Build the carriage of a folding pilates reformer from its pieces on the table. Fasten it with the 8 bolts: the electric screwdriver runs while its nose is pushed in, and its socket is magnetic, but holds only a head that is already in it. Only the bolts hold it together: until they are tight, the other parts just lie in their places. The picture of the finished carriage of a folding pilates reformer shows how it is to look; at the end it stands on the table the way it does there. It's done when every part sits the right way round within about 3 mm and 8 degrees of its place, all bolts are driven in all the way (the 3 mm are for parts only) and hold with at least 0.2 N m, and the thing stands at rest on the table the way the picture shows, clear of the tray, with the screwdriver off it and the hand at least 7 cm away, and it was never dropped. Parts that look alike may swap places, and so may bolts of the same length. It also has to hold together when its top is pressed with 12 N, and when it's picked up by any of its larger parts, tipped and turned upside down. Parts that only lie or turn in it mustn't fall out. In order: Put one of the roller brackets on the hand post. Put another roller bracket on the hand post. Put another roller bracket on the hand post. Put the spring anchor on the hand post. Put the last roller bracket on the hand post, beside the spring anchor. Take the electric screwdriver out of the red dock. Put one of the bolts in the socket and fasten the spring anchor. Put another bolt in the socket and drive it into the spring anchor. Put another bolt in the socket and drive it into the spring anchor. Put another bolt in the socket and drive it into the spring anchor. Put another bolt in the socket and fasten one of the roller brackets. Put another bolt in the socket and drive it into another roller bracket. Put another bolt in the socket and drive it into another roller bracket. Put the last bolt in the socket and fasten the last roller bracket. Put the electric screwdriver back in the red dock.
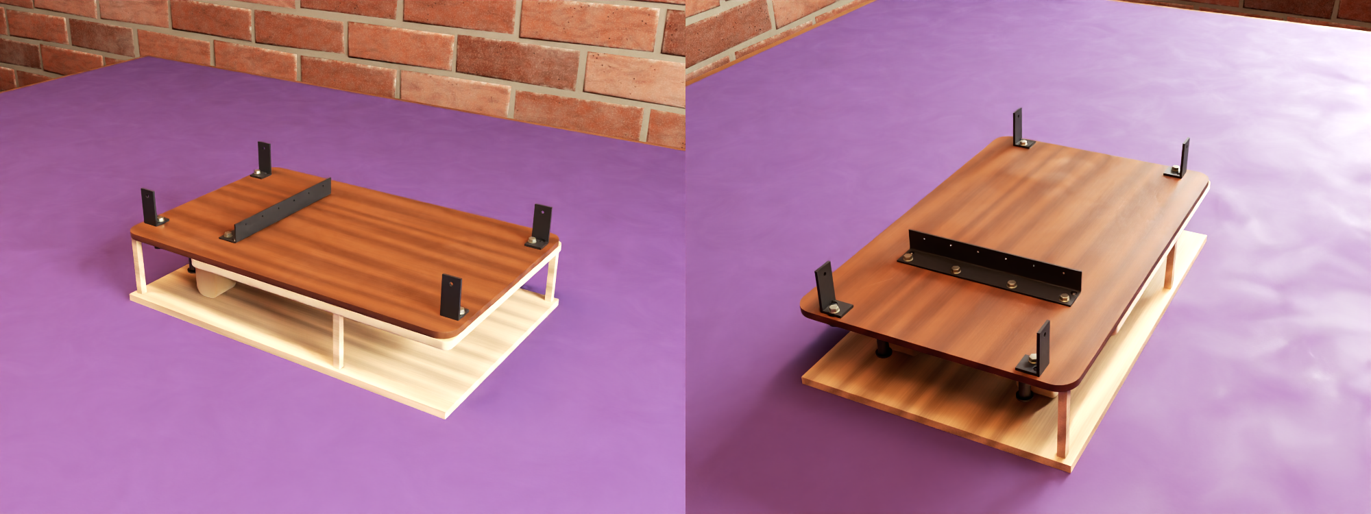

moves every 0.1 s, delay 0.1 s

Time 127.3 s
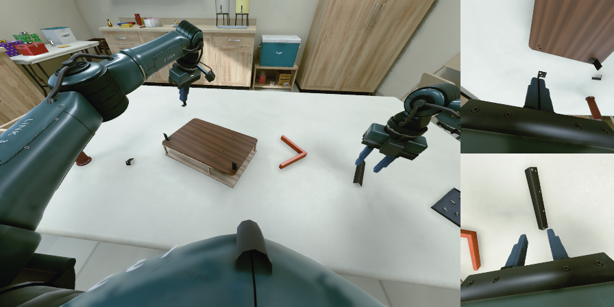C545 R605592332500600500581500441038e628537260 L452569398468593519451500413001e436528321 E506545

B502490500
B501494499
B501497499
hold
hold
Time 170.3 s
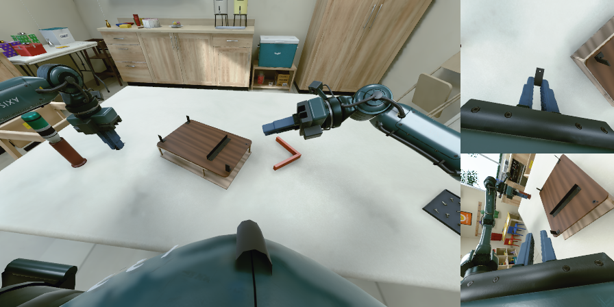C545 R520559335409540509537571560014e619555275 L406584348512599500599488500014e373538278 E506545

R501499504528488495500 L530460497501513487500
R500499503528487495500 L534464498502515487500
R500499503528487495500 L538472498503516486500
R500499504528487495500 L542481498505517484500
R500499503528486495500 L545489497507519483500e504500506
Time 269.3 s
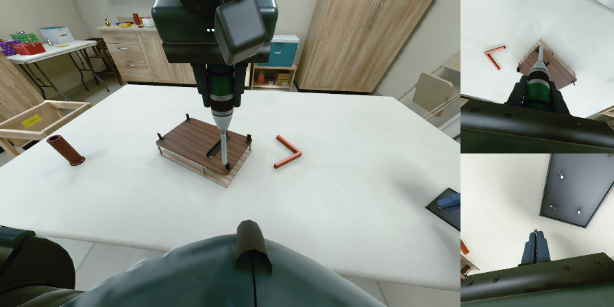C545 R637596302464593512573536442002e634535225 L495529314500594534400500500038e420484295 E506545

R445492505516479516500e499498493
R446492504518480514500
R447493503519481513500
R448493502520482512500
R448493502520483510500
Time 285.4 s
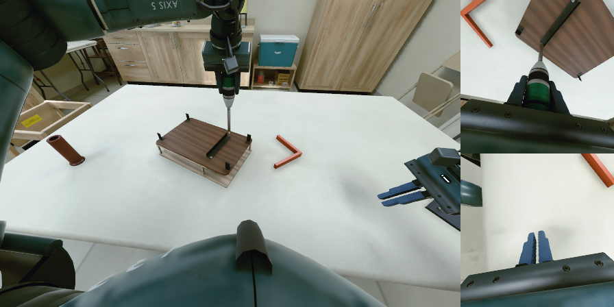C545 R596588301461591511494486599007e633531221 L498549370504594534401500510038e431503313 E506545

R549506497498493487500 L500501499
R549505496498493487500
R548505496499493489500
R547505496499493490500
R547506496499493491500
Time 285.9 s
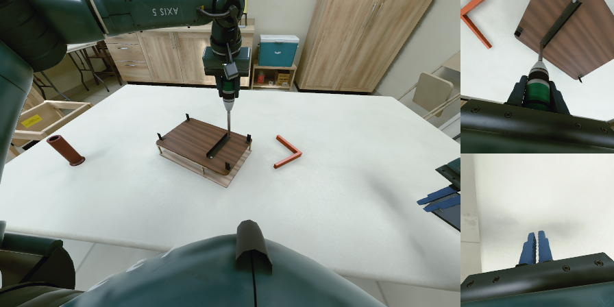C545 R623591299482598505478491597007e633531221 L498551370504594534401500510038e431504313 E506545

R546506497499492492500
R545505496499492493500
R544506496499493493500
R540509496499494495500
R533511497499495496500
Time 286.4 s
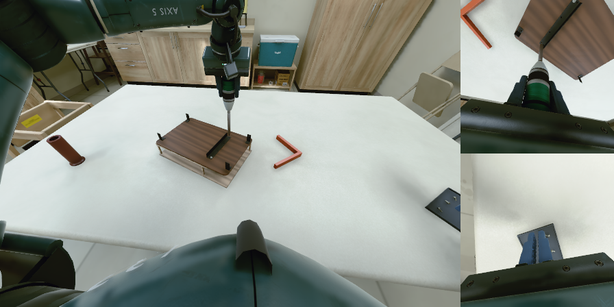C545 R649595297496600501463497593007e633532223 L498551370504594534401500510038e431504313 E506545

R523513498499496497500
R513513499
R506511500
R502508500
hold
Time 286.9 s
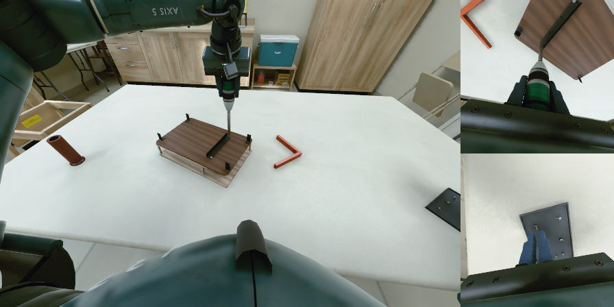C545 R660601295500600499458500591007e634535226 L498551370504594534401500510038e431504313 E506545

hold
hold
hold
hold
hold
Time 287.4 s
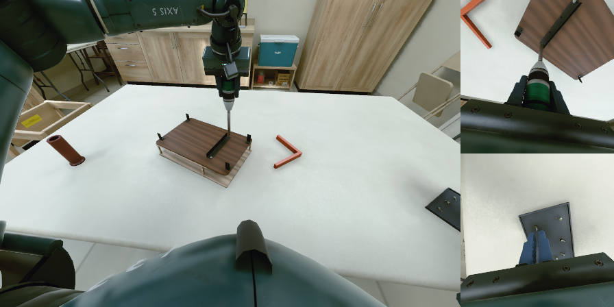C545 R660602296500600500458500591007e634535226 L498551370504594534401500510038e431504313 E506545

hold
hold
hold
hold
hold
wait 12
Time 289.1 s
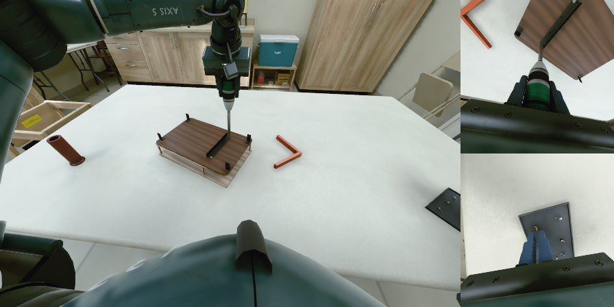C545 R660602296500600500458500591007e634535226 L498551370504594534401500510038e431504313 E506545

hold
hold
hold
hold
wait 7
L500500500
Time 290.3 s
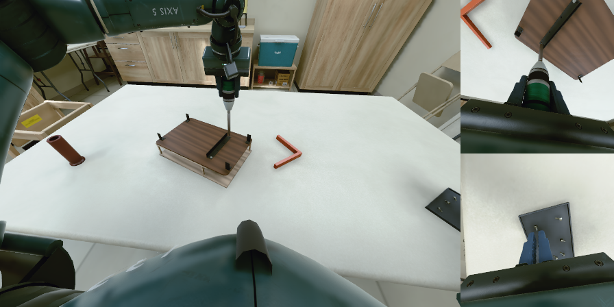C545 R660602296500600500458500591007e634535226 L498551370504594534401500510038e431504313 E506545

R500502500
R500504500 L500501500
R500506500 L501502500
R500507500 L501503500
R500508500 L500503500
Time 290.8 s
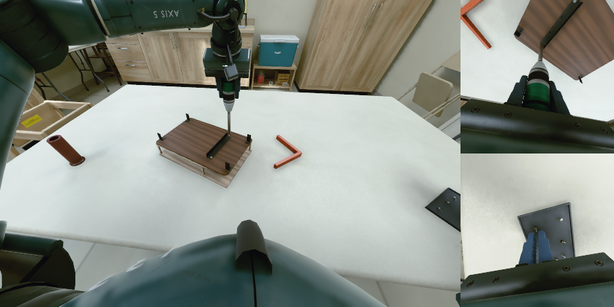C545 R660604296500600500458500591007e634536227 L498552370504594534401500510038e431504313 E506545

R500507499 L500503500
R500506499
R500505500 L500501499
R500504500
R500502500 L500500499
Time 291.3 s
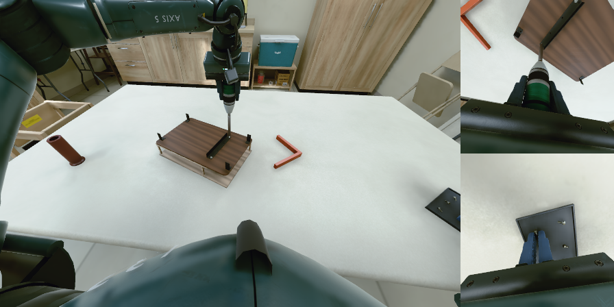C545 R660607296500600500458500591007e634536227 L498554370504594534401500510038e431505313 E506545

R500502500 L501500500
L501500500
L500500500
L500501500
hold
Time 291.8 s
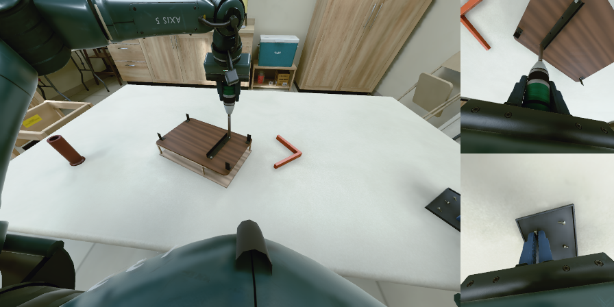C545 R660607296500600500458500591007e634536227 L498555370504594534401500510038e431505314 E506545

L500500499
hold
L500499500
hold
hold
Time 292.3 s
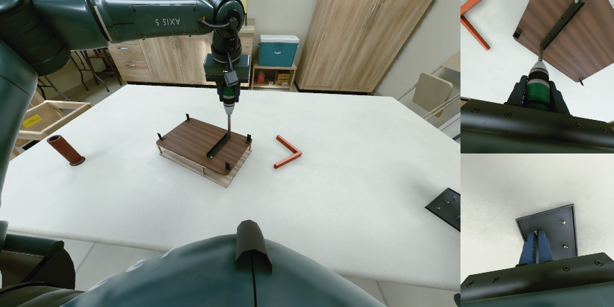C545 R660607296500600500458500591007e634536227 L498555370504594534401501510038e431505314 E506545

hold
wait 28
R500502500500500500494
hold
hold
hold
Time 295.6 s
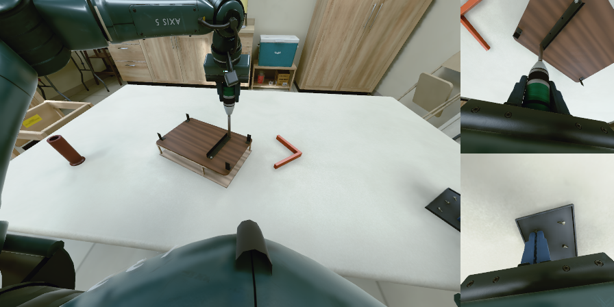C545 R660607296500600500458500591001e634536227 L498555370504594534401501510038e431505314 E506545

R500500499
R500496499
R498489499500500501500 L500500500
R493482501501501503500 L500501500
R484481502502502506500 L500502499
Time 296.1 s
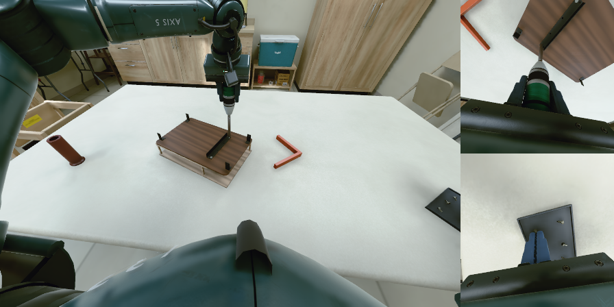C545 R659604295499600500458499591002e634536227 L498555370504594534401500510038e431505314 E506545

R472484503503504511500 L500503499
R462487505504505516500 L500505499
R454491507504506520500e499498493 L500506500
R449493507504507521500 L500506500
R447493506503507521500 L500506500
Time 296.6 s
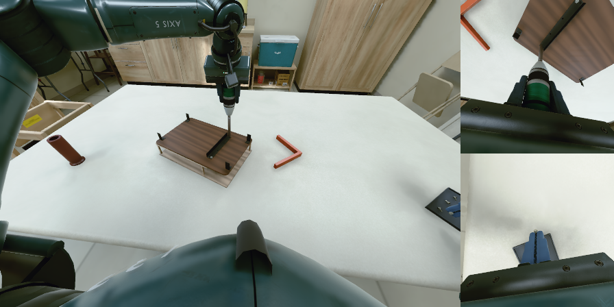C545 R640597298473596508469484594002e633532223 L498556370504594535401500510038e431505314 E506545

R447493506503506521500 L500507500
R448494505502506520500 L500508500
R448494505501506519500 L500508500
R447493505501506518500 L500509500
R448493505500506518500 L500510501
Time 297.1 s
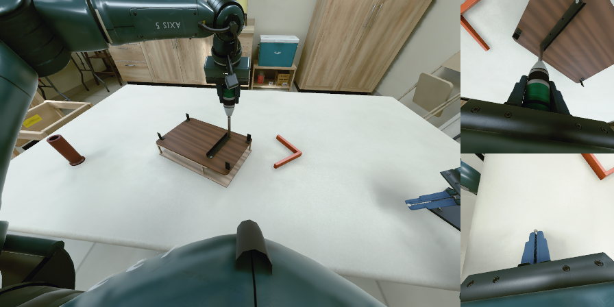C545 R611593301441579517489472595002e633530220 L498556370504594535400500510038e431506314 E506545

R449493505500505517500 L501510501
R449494506499505516500
R450493506499505515500
R451492505498504515500
R452492506498504514500
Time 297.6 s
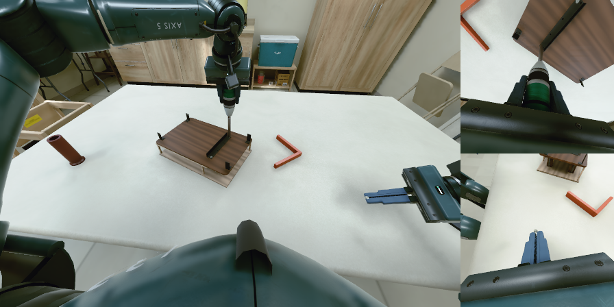C545 R583588303422559522507473596002e633531221 L498556370503594535400500510038e431506314 E506545

R452492506498504513500
R452493505497503512500
R451494505497503511500
R451494506496503511500
R452494505496503510500
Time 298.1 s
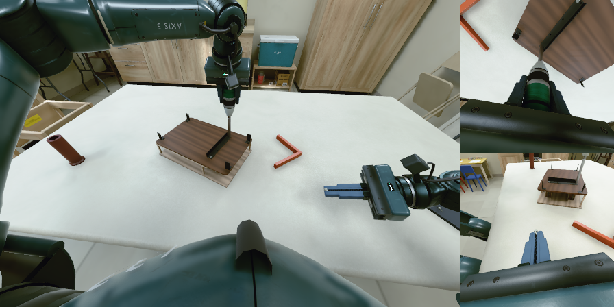C545 R556584306412540525519481596002e634537227 L498556370503594535400500510038e431506314 E506545

R452494504496503509500
R453495504496502508500e498521526
R453495505495502507500
R455494505495502506500
R460495504496502505500
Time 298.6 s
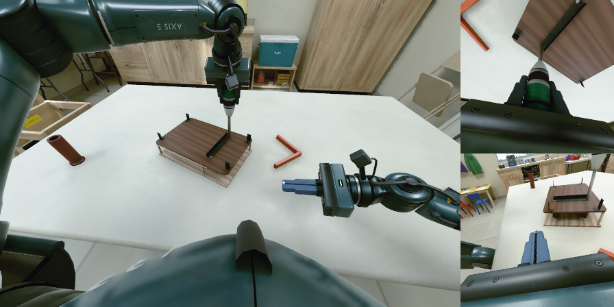C545 R529581308408528526525493597002e633549241 L498557370503594535400500510038e431506314 E506545

R468496504497502504500
R478498503497501503500
R487499502
hold
hold
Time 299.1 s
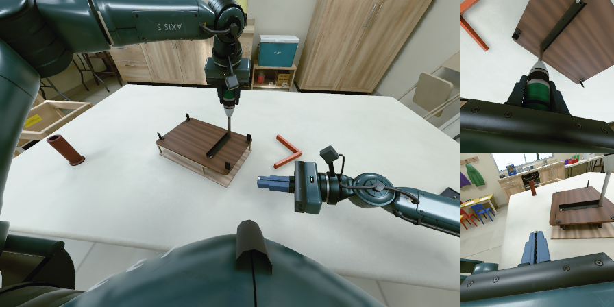C545 R516579309407524526527499596002e629555254 L498557370503594534400500509038e431506314 E506545

hold
hold
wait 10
L500505500499498500500
L500502500499495500500
L499498500500492499500
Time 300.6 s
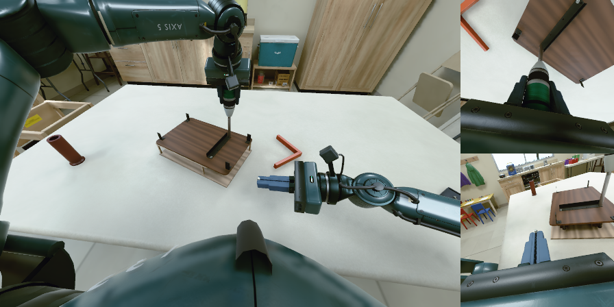C545 R516580309407524526527499596002e629555254 L498557370503594534400500509038e431506314 E506545

L499497500500493499500
L500498500500502500500
L501497500500506500500
L500496500500498500500
L500496500500492500500
